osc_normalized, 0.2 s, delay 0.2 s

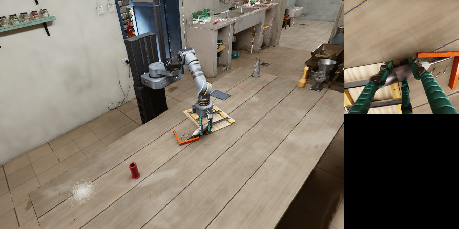R 640 -131 801, 0 -1 -100, 27 -96 1, 52. Base. Camera 1296 -893 1657, -64 51 -58, 67 73 -10

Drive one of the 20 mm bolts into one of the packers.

[0.001, 0.053, 0.051, 0.000, 0.000, 0.000, 0.81, 0.000, 0.000, 0.000]
